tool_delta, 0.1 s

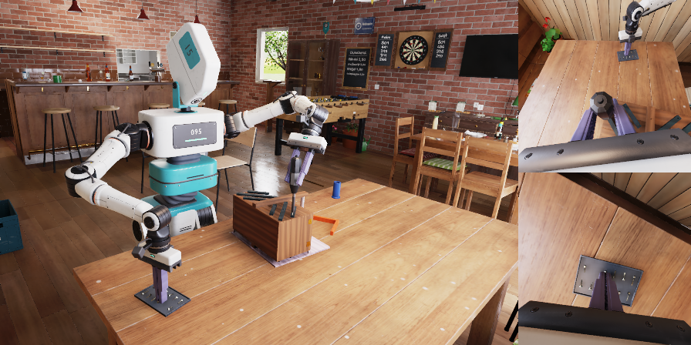R -268 682 910, 0 100 0, -86 0 51, 2. L 132 382 1160, -32 82 -47, -83 0 56, 34. Base. Camera 1457, 1 30 96, 100 -4 0

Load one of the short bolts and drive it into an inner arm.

R500500502500500500498 L501500499500500500490
